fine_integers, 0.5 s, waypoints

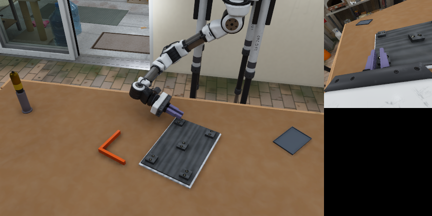R 648 -191 814, 25 92 -29, 96 -27 -2, 12. Base. Camera 1622 -109 1671, -76 -13 -64, -17 98 1
64790,-19142,81424,-16515,-12409,-12081,1199,0,0,0

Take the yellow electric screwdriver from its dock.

63957,-28096,92029,-19240,-14251,-9358,5199,2,-12,0
